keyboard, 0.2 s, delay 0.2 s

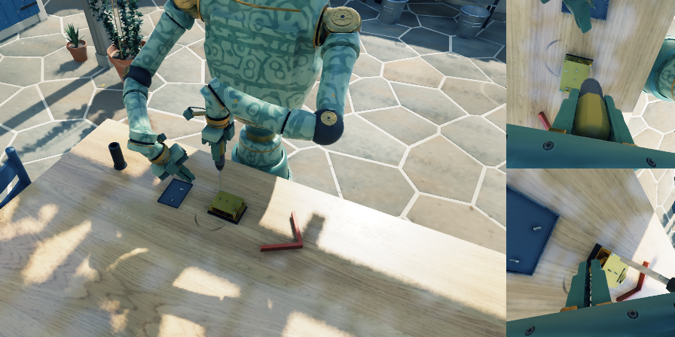R -179 881 793, 58 82 6, 74 -55 39, 4. L -78 759 787, -1 100 1, 41 0 91, 31. Base. Camera 983, 2 72 69, 100 -3 0

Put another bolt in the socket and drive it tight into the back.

R> a9 f3 w5 k7 q12 j2 z4 L> x31
